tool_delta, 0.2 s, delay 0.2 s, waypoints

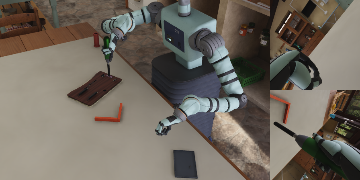R -177 683 1243, -88 47 -6, 16 17 -97, 0, tips 57 79 66, 17 28 69, 4 21 57. L 118 928 905, -32 90 -28, 79 42 45, 0, tips 14 -33 91, 16 -44 92, 6 -36 59. Base. Camera 1003, 0 59 80, 100 0 0

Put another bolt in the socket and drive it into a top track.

R500509495500502500500t497500502i500499494m500504494 L535496495511498514500t500499499i500502499m500500500 B501500500
